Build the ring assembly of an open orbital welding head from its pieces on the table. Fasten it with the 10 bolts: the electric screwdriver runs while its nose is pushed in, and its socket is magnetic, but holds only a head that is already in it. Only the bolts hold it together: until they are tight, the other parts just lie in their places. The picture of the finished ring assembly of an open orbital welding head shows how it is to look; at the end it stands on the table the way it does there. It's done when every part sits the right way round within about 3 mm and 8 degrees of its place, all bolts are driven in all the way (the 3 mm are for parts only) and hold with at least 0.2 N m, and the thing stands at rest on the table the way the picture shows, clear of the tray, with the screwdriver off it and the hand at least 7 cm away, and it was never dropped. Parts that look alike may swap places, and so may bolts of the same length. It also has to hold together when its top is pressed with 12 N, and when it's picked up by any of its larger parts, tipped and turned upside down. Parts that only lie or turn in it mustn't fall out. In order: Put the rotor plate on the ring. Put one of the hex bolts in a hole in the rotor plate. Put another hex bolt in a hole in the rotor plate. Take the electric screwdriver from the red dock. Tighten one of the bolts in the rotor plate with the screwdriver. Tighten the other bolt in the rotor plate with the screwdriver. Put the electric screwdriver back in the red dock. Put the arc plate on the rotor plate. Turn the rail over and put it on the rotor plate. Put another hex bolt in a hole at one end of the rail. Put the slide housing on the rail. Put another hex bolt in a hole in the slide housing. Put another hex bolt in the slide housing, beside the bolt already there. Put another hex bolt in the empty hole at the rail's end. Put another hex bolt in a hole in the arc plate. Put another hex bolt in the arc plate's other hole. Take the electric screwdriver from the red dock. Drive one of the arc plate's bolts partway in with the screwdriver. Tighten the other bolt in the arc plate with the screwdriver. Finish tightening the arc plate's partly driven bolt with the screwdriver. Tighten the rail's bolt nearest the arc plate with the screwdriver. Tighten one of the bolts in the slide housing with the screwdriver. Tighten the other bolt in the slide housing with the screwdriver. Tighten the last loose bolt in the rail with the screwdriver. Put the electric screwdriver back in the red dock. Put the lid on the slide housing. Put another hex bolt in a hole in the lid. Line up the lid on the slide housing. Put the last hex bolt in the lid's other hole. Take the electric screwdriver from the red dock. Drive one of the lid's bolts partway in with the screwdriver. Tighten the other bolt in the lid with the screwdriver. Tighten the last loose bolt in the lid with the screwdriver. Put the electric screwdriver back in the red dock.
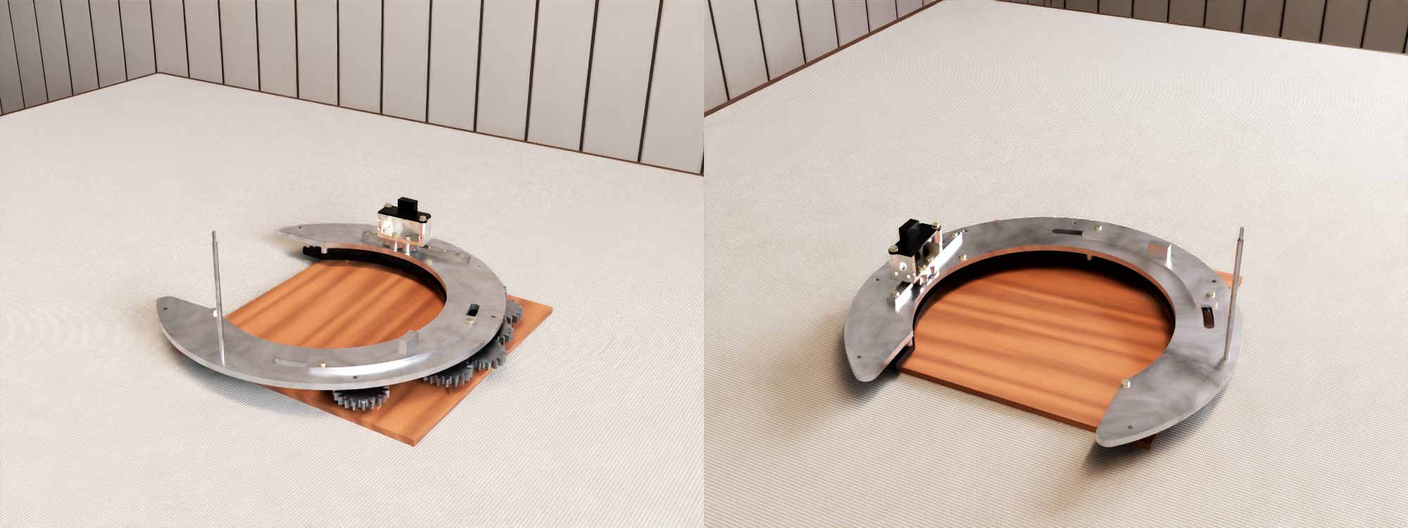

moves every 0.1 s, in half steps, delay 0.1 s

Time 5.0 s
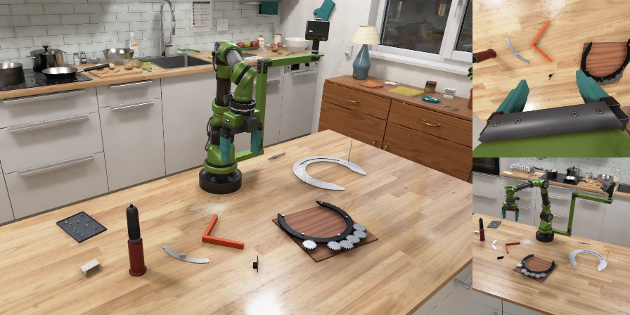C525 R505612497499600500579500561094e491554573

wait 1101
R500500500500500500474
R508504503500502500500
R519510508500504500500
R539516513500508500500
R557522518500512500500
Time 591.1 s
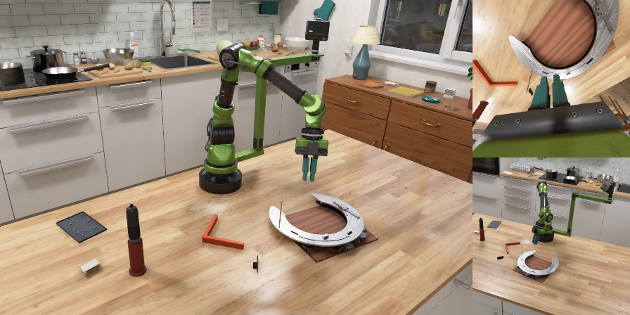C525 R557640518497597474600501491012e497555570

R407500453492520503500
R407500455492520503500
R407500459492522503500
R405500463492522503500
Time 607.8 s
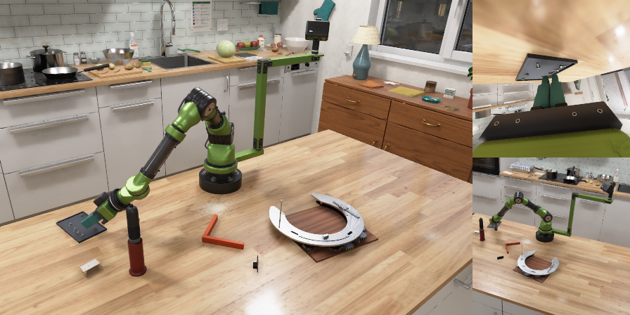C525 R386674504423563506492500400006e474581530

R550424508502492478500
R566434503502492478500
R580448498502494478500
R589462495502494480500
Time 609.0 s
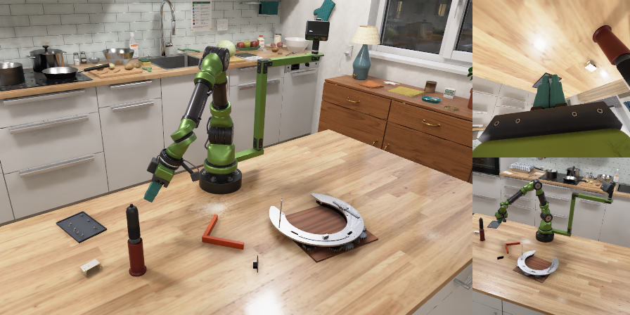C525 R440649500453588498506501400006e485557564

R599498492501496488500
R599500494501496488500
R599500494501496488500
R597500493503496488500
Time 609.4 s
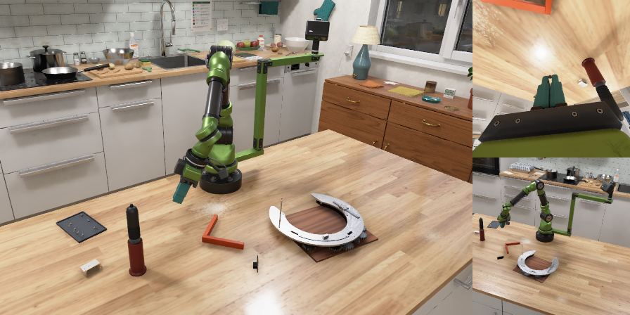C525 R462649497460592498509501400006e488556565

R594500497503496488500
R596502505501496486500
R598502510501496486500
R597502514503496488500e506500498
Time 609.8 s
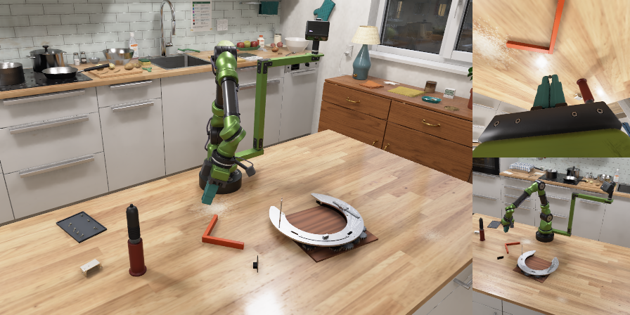C525 R483649497469595498513502401006e491556565

R595502515503494488500
R593502521503496486500
R592500527503496486500
R590498533503496486500
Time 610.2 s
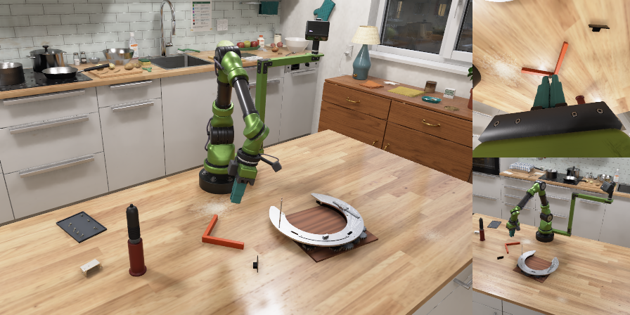C525 R505650500478598499516502401006e493556565

R591498537503496486500
R591498541503494488500
R587498543503494488500
R583500547505496486500
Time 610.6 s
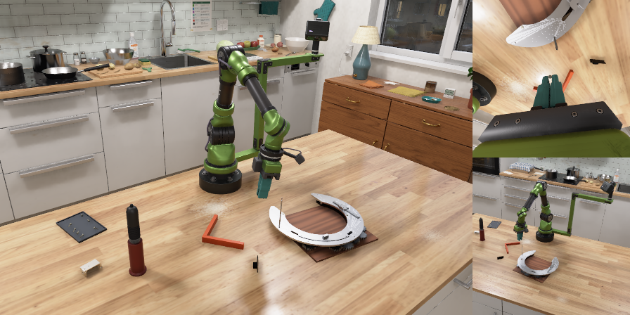C525 R525649508488599500520502402006e496556567

R582500551505496486500
R582502555503494486500
R582502557503494486500
R584504557505496486500
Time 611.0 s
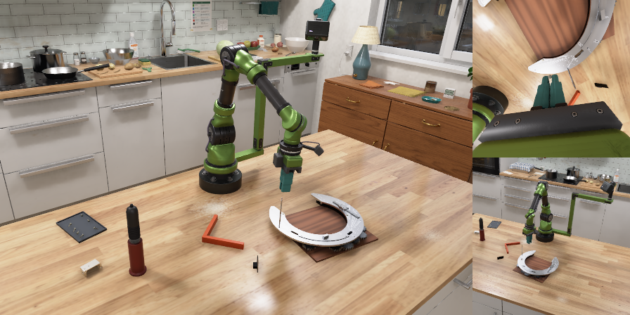C525 R544649519497600502524503403006e499556569

R584506555505494486500
R582508553505494484500
R582510553507494483500
R580518552507494483500e518510479
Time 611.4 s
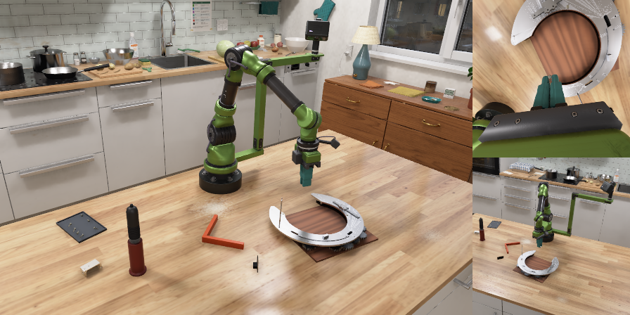C525 R562651531508600506528503404006e502557569

R577528546508492481500
R571540536510490477500
R564548525510490477500
R549554516510492479500
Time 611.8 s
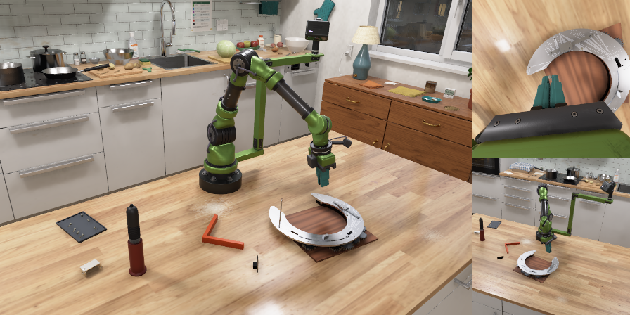C525 R580657542522597513535505406006e508560563

R535554509508494481500
R522548502505494486500
R512538499503496492500
R506528498
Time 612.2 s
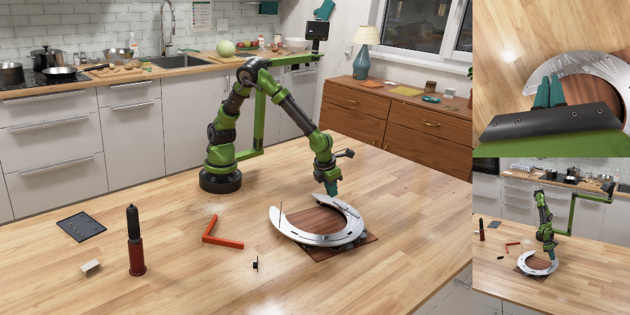C525 R588668544533592520541505409006e512566553

R500520500500500498500
hold
hold
hold
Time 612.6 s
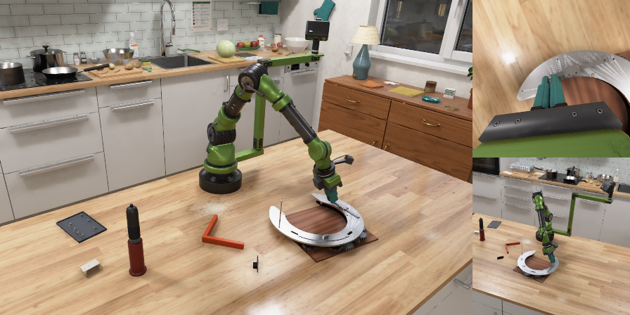C525 R589673544535591521541505409006e513568550

hold
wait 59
R502502498
R502504498
R502506498
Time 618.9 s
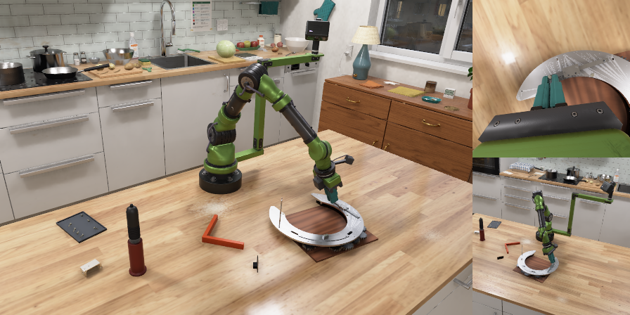C525 R589673544535591521541505409006e513568550

R502506498
hold
R500504500
hold
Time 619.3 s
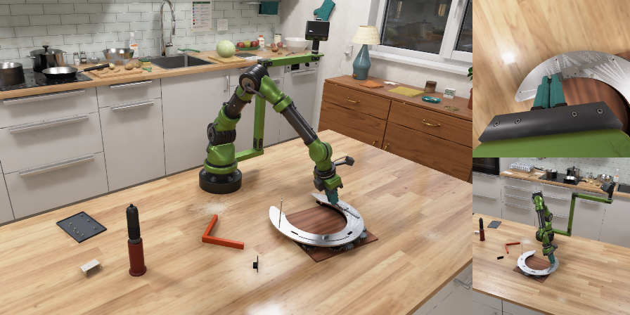C525 R590674543535591521541505409006e514569549

R500502502
hold
R498502502
hold
R498502500
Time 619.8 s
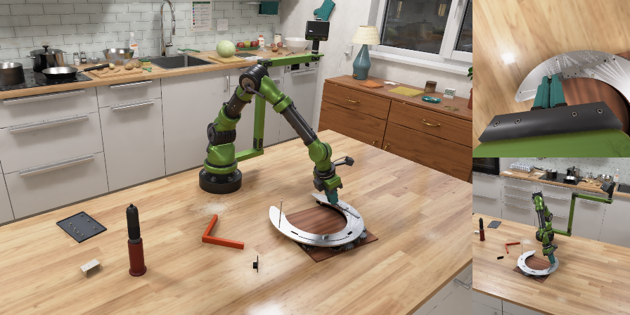C525 R589674544535591521541505409006e514569549

R500502498
R502500498
hold
R502502500
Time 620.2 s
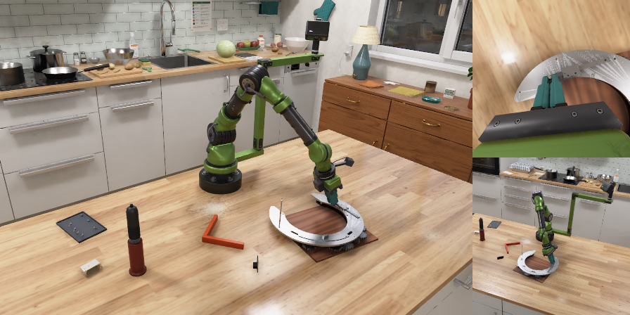C525 R589674544535591521541505409006e514569549

hold
hold
R500500500
hold
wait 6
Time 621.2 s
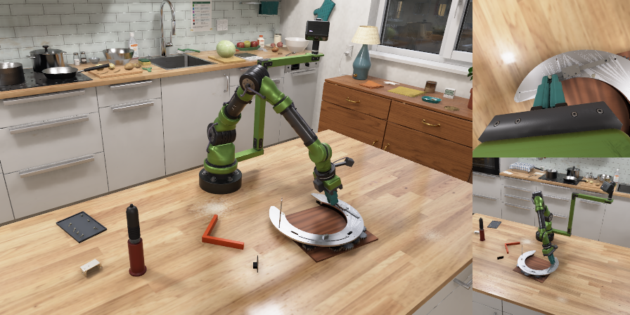C525 R589675544535591521541505409006e514569549

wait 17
R500502500
hold
hold
hold
hold
hold
hold
hold
hold
hold
hold
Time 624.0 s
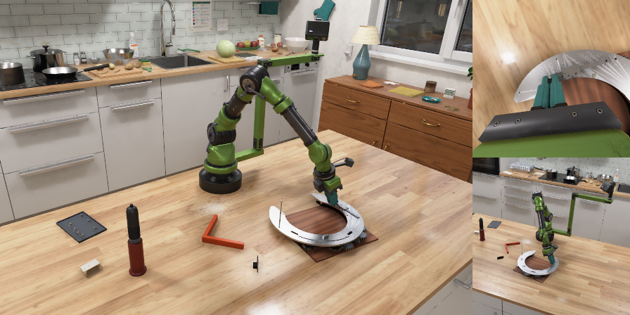C525 R589675544535591521541505409006e515570548

R500500500500500500515
R500500500500500500504
hold
hold
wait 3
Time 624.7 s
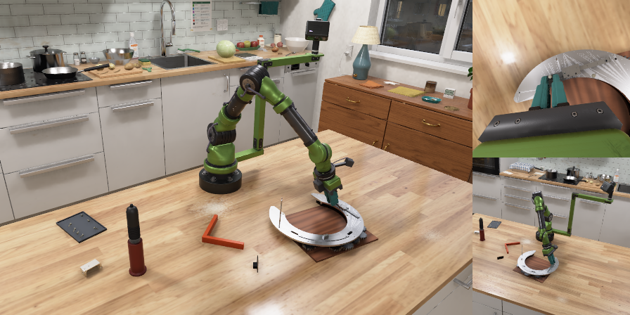C525 R589675544535591521541505409010e515570548

hold
hold
hold
hold
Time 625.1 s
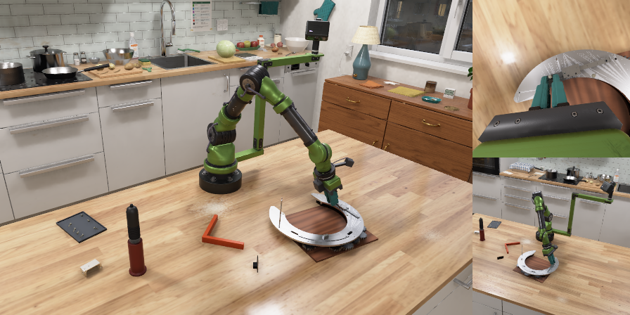C525 R589675544535591521541505409010e515570548

hold
hold
hold
hold
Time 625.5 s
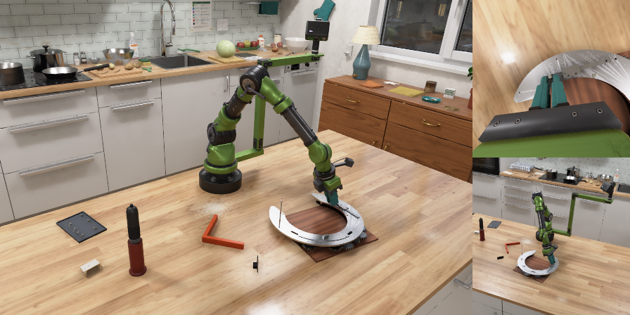C525 R589675544535591521541505409010e515570548

hold
hold
hold
hold
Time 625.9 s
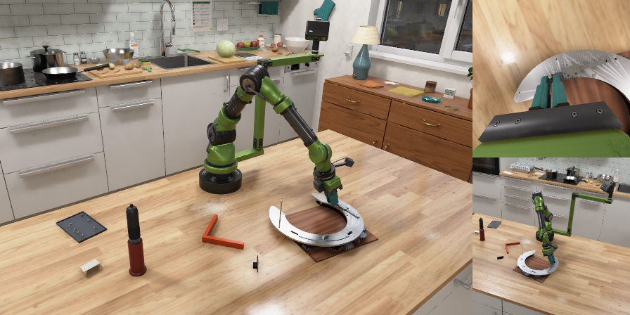C525 R589675544535591521541505409010e515570548

hold
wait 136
R498492498
R496480496
R492458495500506500500
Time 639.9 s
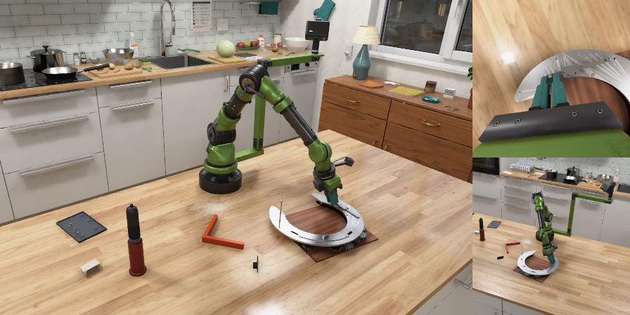C525 R589674543535591521541505409010e514569549

R486436495500512502530
R483420493500518502500
R481412488500522502500e457462557
R479408488500524504500
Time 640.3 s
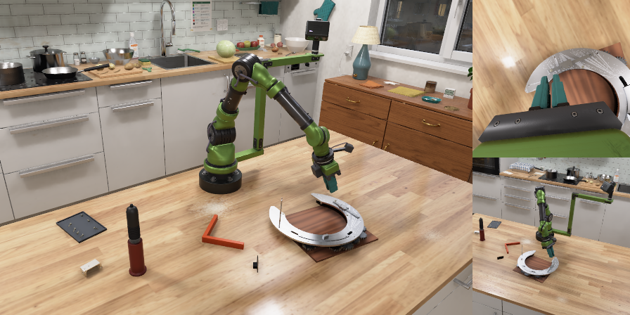C525 R586658542536592517531505405016e508562557

R477406488500524504500
R477408486500526502500
R473410482500528504500
R468414477500530504500
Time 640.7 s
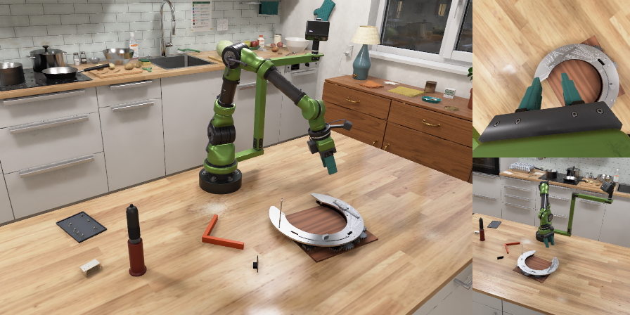C525 R581638539537592509511505401040e500555572

R460420475498530504500
R450430468500532504500
R441440459500534504500
R435452453500534504500
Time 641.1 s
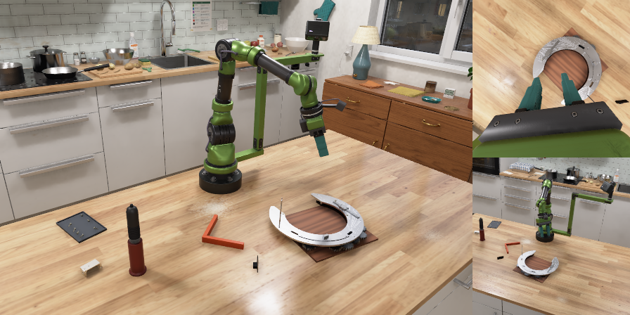C525 R571621532535593499487504401040e494553583

R432464451500534504500
R428476448502534504500
R426484446502532504500
R424490446500532506500
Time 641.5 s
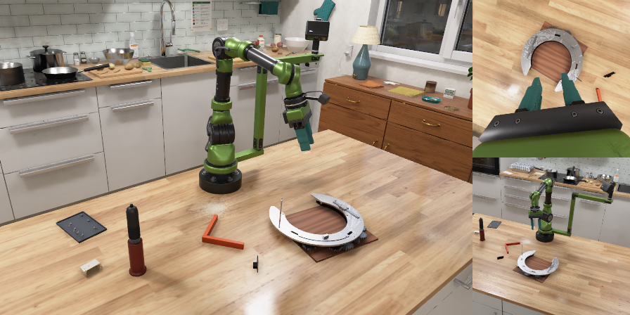C525 R555613521532594491461504408040e491553589

R424496446500532504500
R422502446502530504500
R420504446502528504500
R420502448502528504500
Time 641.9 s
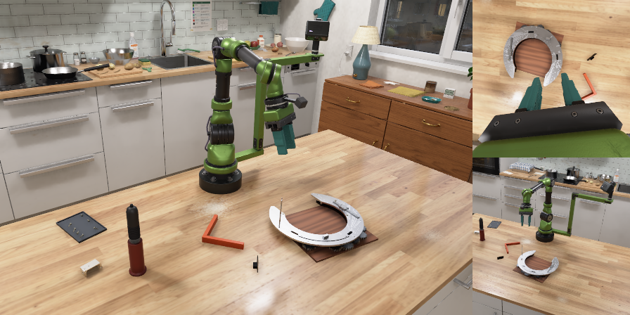C525 R537613509526595485440503420040e490553589

R418498451502528504500
R416498451502528504500
R415500453502528502500
R415500457502528502500
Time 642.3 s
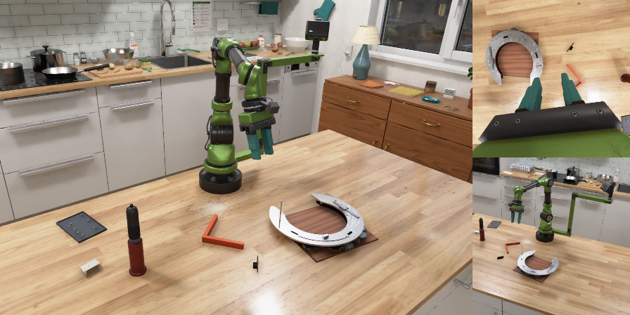C525 R519612499520596482424503435040e490553586

R415498459500526504500
R413498461502526504500
R410498465502526502500
R410500467502524502500
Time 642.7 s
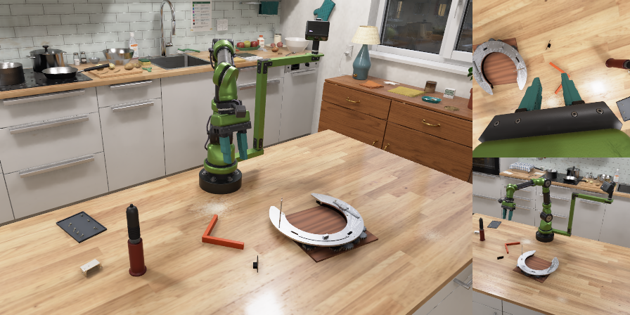C525 R499612490514597479413502452040e489553580

R408500467502524502500
R408500467502524502500
R410500469502524502500
R410502471502522502500
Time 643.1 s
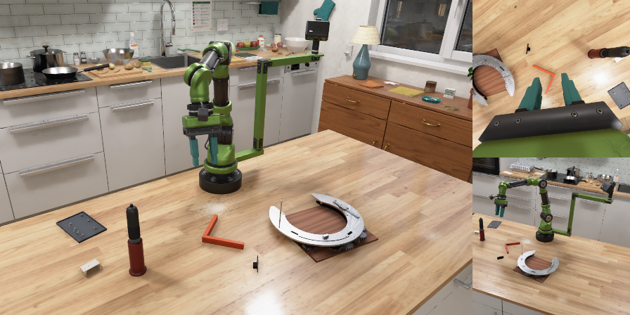C525 R479612483509597479405502469040e486554573

R406502471502522502500e475512460
R406502473502524502500
R406504473502524500500
R406508473502524500500
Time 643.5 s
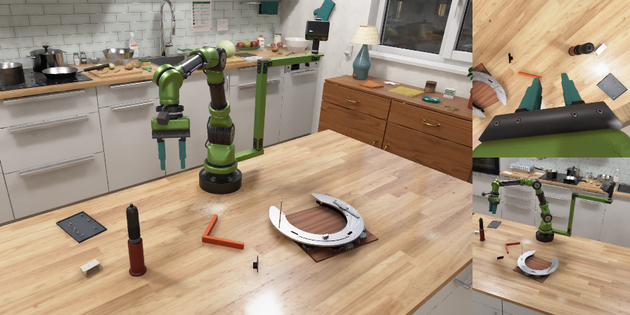C525 R458612477504598480401501486040e481557563

R406514475502524502500
R408522477502526502500e482530446
R412528477502526502500
R416536473502526502500e476542442
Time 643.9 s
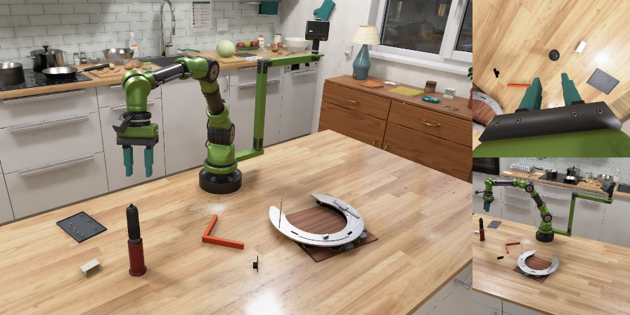C525 R437616472500598482400501506040e475563552

R416544475502528500500
R426554474502528500500e474556442
R432562477502530500500
R446572478502528500500e482558450
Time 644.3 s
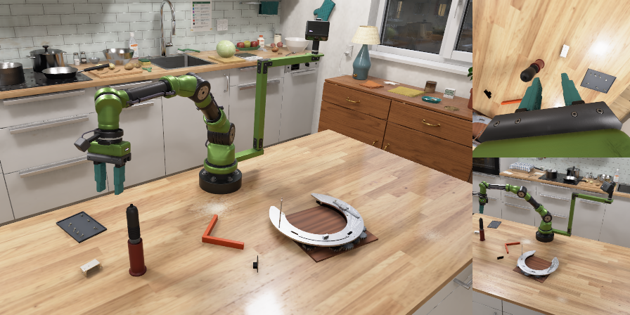C525 R419627466496599485404500527040e469574539

R451580482502528500500
R467588483502526500500
R475592490502526500500
R481592490502524500500
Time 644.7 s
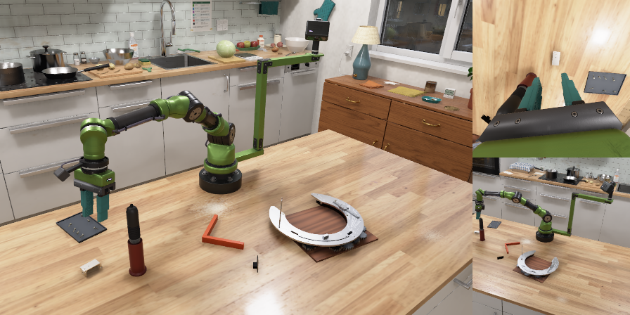C525 R410645463493599488411500546040e465586529

R481590488502524500500e498550470
R481584490502522500500
R485574491502518500500
R486560495500516500500e495542482
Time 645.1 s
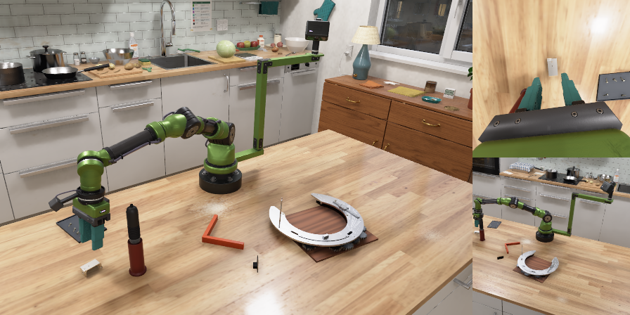C525 R406665461492599491421499561040e463597523

R492548497500512500500
R496536496500506500500
R496524498
R498514500
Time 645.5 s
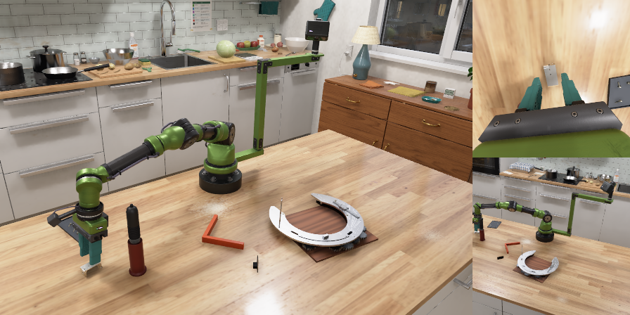C525 R404675460491599492426499567040e462605520

hold
hold
hold
R500500500500502500500
hold
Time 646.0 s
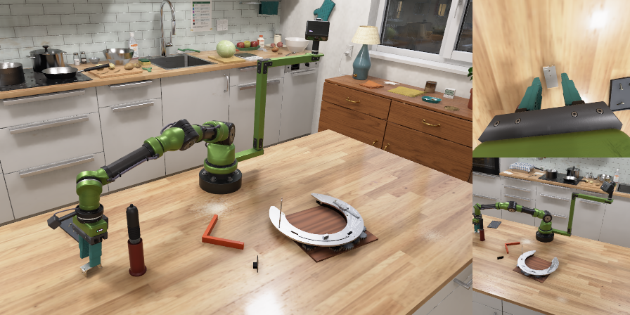C525 R404676460491599492426499567040e462606520

R500500498500500500500
hold
hold
hold
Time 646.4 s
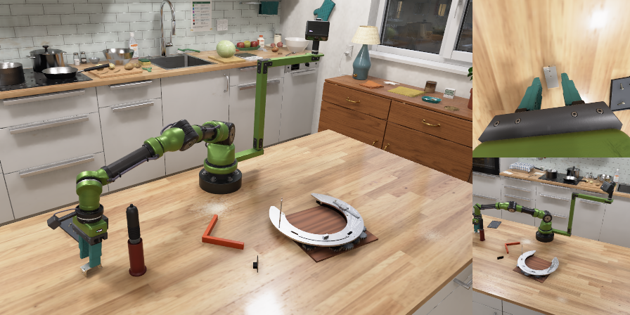C525 R404676460491599492426499567040e462606520

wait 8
R500502500
R500508500
R500514500500500498500
R500520500
R500520498
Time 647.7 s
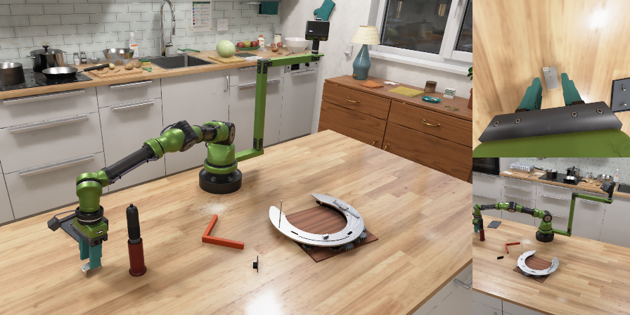C525 R404677460492599492426499567040e461607520

R500518498500500498500
R500514500e500516494
R500508500
R500504500
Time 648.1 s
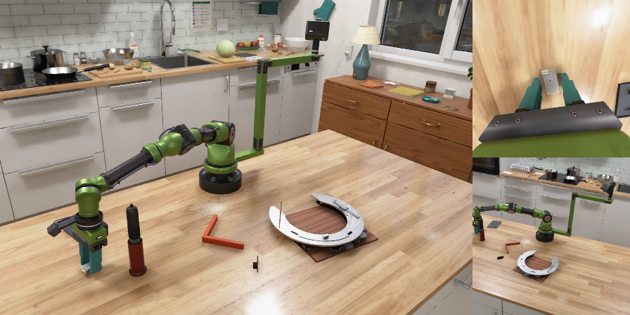C525 R404681460493599492426500567040e461610519

hold
hold
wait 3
R500500498500502500460
hold
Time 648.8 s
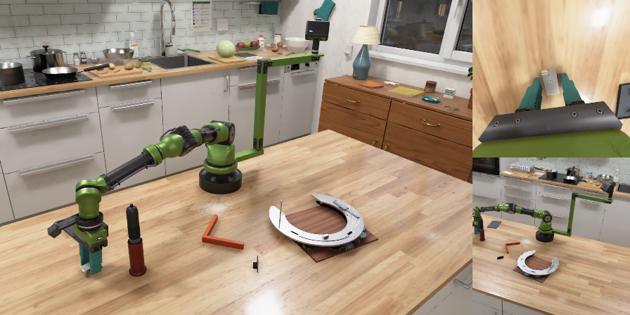C525 R404682460493599492426500567040e461610519

R500500500500500500500
hold
hold
hold
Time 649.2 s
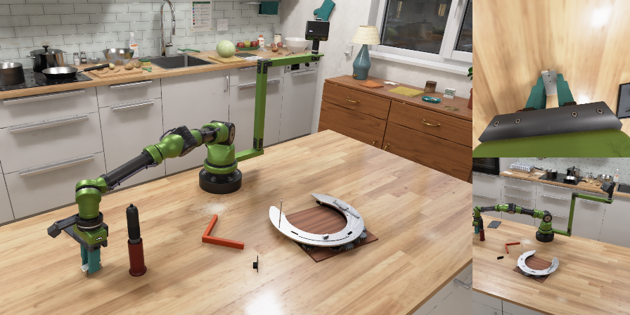C525 R404682460493599492427500568024e461611519

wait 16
R500496500
R500486500
R502470500
R504450502500498500500
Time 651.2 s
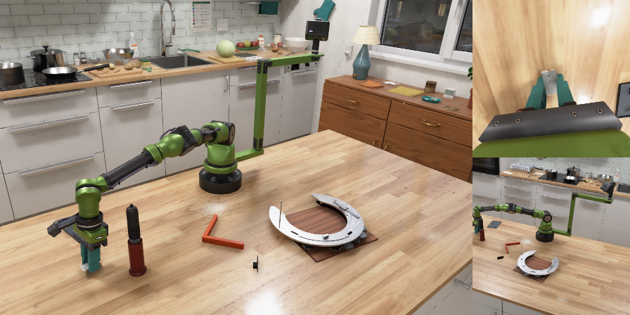C525 R404681460493599492427500568024e461610519

R506432504
R508418505500496500500
R510410507500494500500
R509404511500494500500
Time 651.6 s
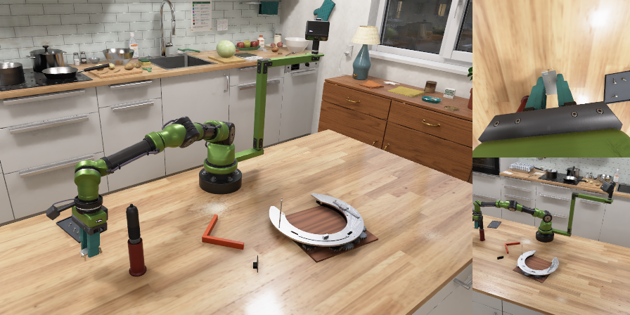C525 R405666460493599492425500566024e463603521

R517406515502492500500
R534420525502490500500
R549440536500490500500
R561466547500490500500
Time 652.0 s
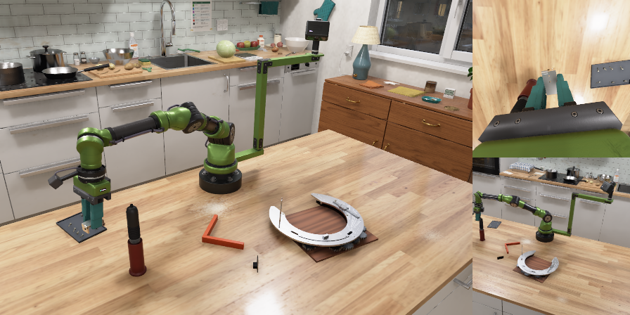C525 R410646464493599492421500562024e467591525

R570488556502488498500
R576500558502488498500
R576502560500488500500
R577502562500488500500
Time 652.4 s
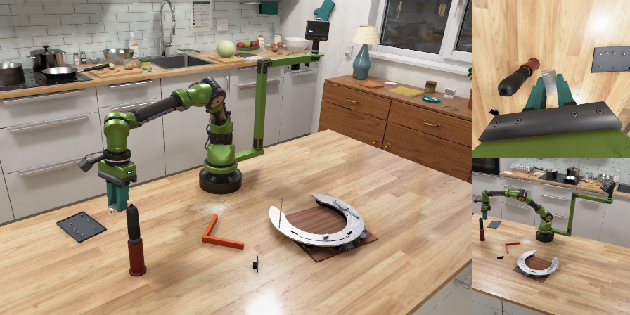C525 R425642475494599490416500555024e483575535

R574510560502488500500
R568528553502488500500
R559550547502488498500
R544570533502490498500
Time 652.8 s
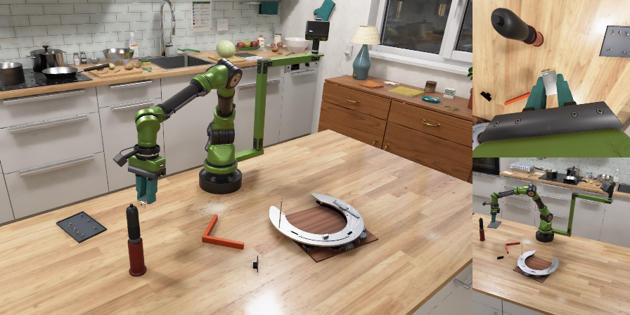C525 R441644488495599490411500546024e494564549

R529584520500492500500
R515588511
R508584505500496500500
R506572502500496500500
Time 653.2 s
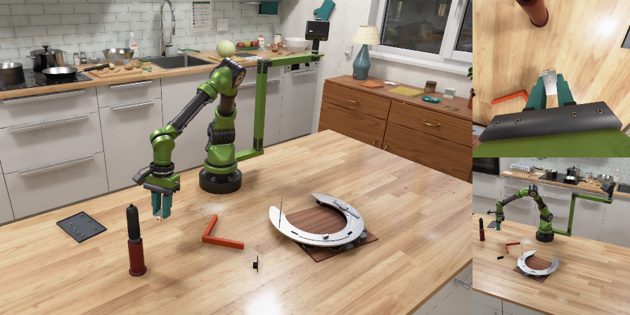C525 R448662493496599490409500541024e496565547

R504558504500496502500
R504548502
R504538502
R502526502
